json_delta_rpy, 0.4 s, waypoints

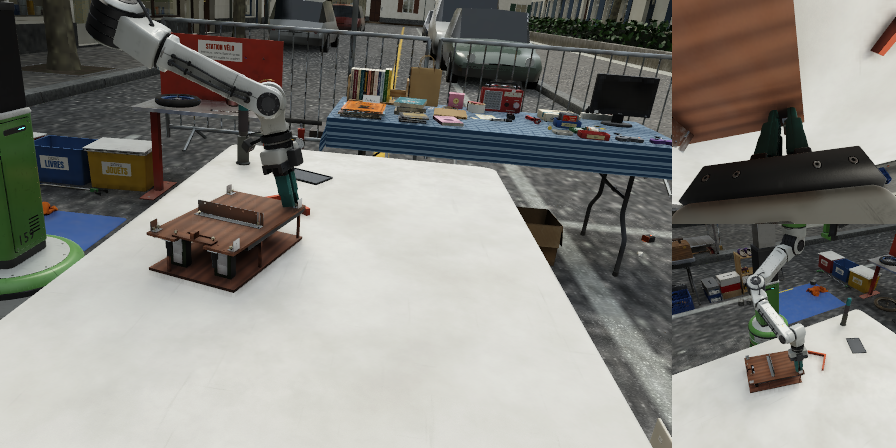R 824 -233 857, 26 -3 -97, 25 97 4, 12. Base. Camera 1058 -1394 1266, -10 93 -36, 99 13 7

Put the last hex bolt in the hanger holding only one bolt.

{"arm": {"position": {"x": -2.7, "y": 1.9, "z": 38.3}, "grip": 0.43}}
